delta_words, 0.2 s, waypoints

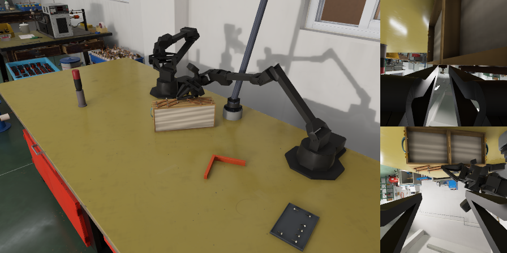R -108 442 1325, 32 32 -89, 94 2 35, 66. L -51 527 1180, -81 38 -45, 49 -1 -87, 15. Camera 664, 0 50 86, 100 -1 0

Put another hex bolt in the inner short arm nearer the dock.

L right 1 near 1 tipaway 0 close 1
